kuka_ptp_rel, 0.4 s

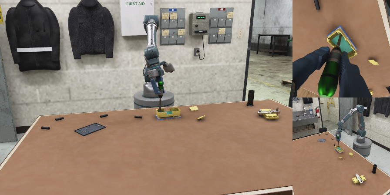R joints -20 4 121 20 45 -62, 429 206 160, 9 28 -95, -94 35 2, 29. Torso joints 17. Base. Camera 1810 648 550, -89 -35 -28, -36 93 -2

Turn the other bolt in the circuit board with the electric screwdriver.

PTP_REL {A1 -0.33, A2 -0.12, A3 0.21, A4 -0.07, A5 -0.17, A6 0.35}
GRIP(0.1)
